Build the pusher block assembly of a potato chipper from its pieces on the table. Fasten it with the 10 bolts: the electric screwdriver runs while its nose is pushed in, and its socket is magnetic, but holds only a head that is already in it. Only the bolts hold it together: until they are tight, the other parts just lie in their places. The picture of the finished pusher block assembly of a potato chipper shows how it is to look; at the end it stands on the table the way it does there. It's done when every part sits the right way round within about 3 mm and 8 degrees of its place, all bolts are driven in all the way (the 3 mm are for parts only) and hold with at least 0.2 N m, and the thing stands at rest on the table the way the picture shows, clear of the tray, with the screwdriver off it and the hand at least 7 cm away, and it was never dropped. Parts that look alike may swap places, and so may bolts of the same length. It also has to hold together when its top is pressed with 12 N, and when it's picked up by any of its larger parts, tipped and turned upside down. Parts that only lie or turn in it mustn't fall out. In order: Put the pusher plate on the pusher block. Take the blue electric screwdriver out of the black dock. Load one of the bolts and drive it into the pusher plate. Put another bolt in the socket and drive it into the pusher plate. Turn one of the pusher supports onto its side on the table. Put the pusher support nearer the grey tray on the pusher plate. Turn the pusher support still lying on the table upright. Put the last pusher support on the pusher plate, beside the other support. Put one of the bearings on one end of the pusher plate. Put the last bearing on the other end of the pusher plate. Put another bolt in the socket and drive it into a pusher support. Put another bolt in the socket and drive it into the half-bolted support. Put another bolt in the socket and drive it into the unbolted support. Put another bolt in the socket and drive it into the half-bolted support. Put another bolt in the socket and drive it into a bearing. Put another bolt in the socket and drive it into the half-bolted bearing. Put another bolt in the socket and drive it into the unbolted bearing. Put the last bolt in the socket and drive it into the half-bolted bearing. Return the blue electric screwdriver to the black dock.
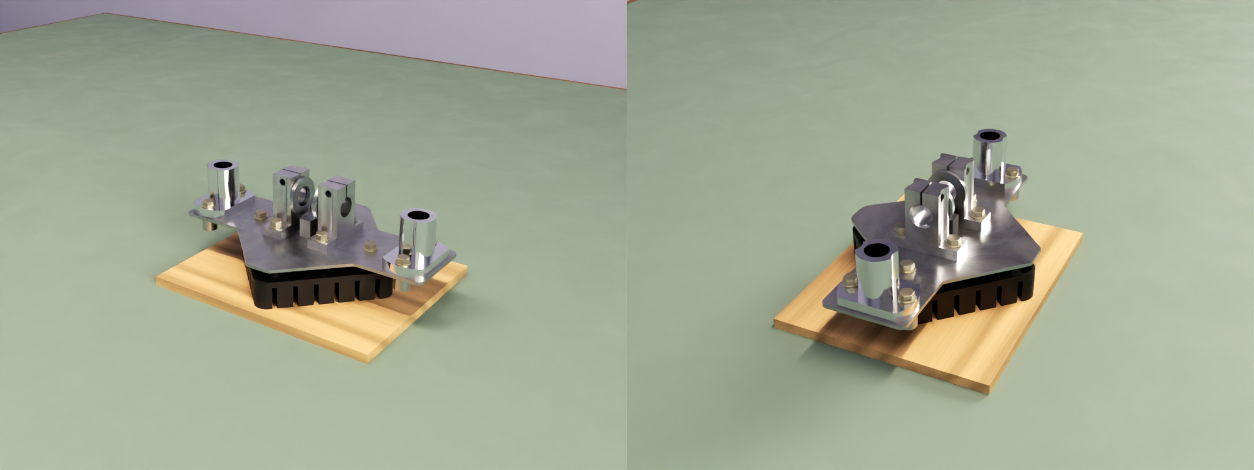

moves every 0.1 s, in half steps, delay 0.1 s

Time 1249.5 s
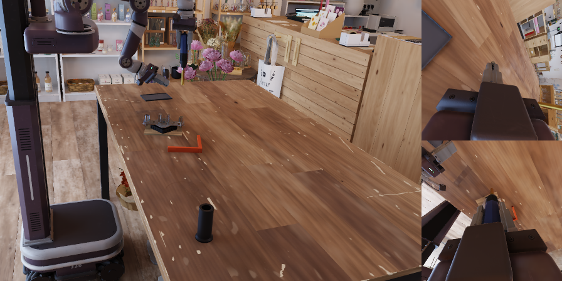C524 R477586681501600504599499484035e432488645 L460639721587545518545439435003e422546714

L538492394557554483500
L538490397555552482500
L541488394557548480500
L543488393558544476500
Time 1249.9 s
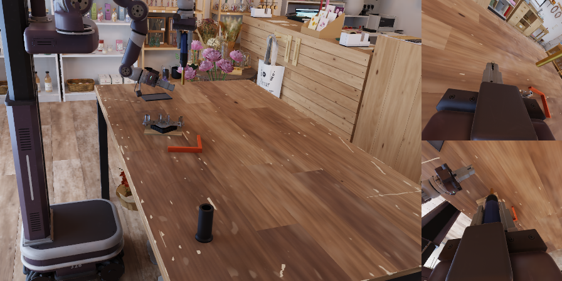C524 R477586681501600504599499484035e432488645 L469638699595530499508471405003e423553700

L538492397550536479500
L533496408537526483500
L526496429523516489500
L516496456510508496500
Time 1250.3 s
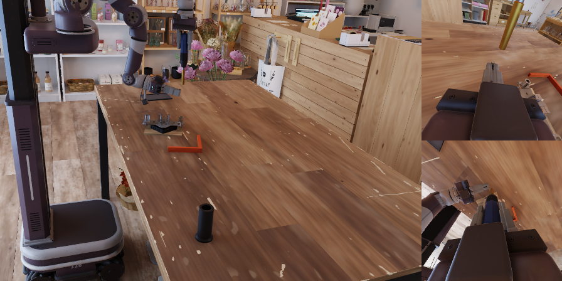C524 R478586681501600504599499484035e432488645 L476637681597520487487499401003e422557688

L506496480
L501496493
hold
R497496500
hold
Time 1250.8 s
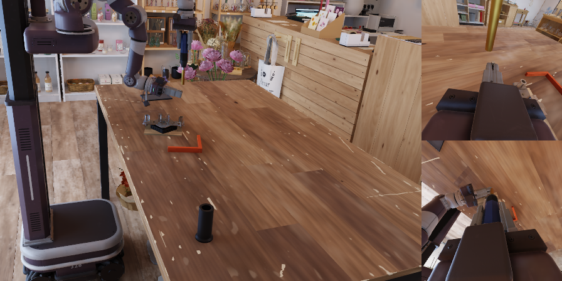C524 R478586681501600504599499484035e432488645 L477636678597520486486500401003e422556686

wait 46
R496500496
R494506492
R493512487
R493514484
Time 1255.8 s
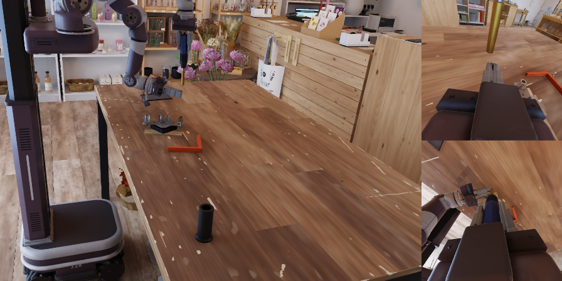C524 R477588680501600504599499484035e432488644 L477636678597520486486500401003e422556686

R493512487
R493510493
R497506497
R499504499
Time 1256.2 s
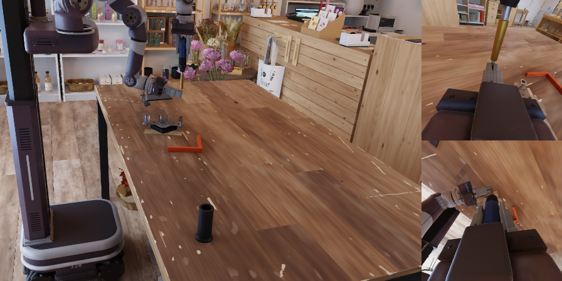C524 R476591678501600504599499484035e433489644 L477636678597520486486500401003e422556686

R497502500
R497502500
hold
hold
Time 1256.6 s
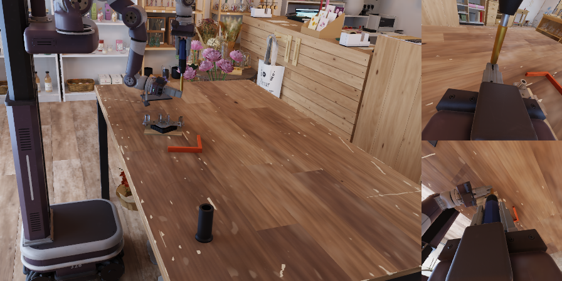C524 R477592678501600504599500484035e433489644 L477637678597520486486500401003e422557686

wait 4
R496502499
R496508499
R497510500
R497508500
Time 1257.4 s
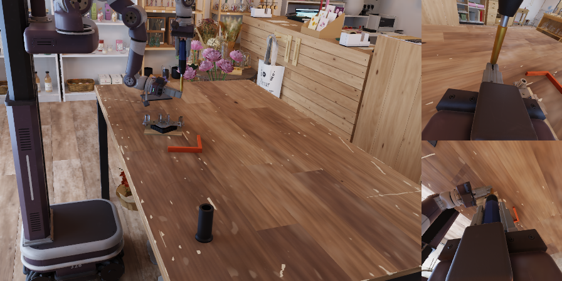C524 R476593678501600504599500484035e434490645 L477637678597521486486500401003e422557686

R497506500
R497504500
R496498499
R496492499
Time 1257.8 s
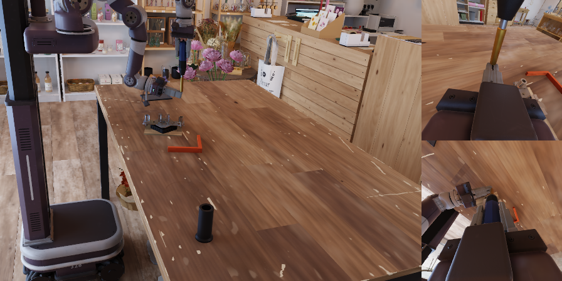C524 R477594678501600504599499484034e434490645 L477637678597521486485500401002e422556686

R494494500
hold
hold
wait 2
L499496499500500500521
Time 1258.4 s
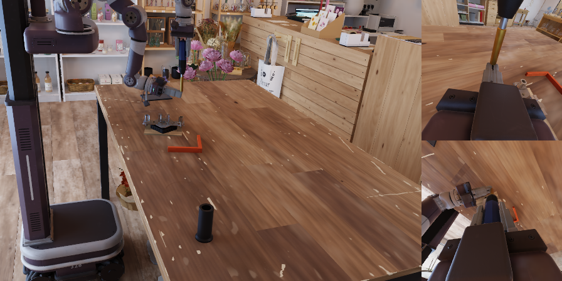C524 R476593678502600504599499484034e433490645 L477637678597520486486500401003e422557686

hold
hold
hold
hold
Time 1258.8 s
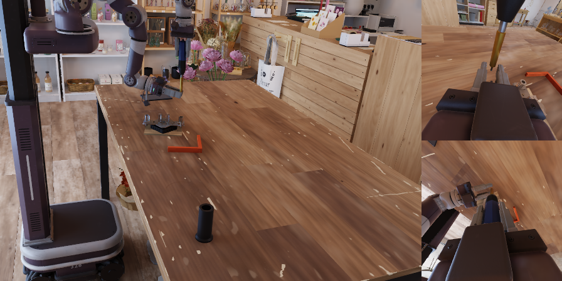C524 R476593678501600504599500484034e433490645 L477636678597520486486500401024e422556685

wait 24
L497500500
R497492500 L493500501
R497490500 L483502500501502501483
R499488499 L470508490504508507500
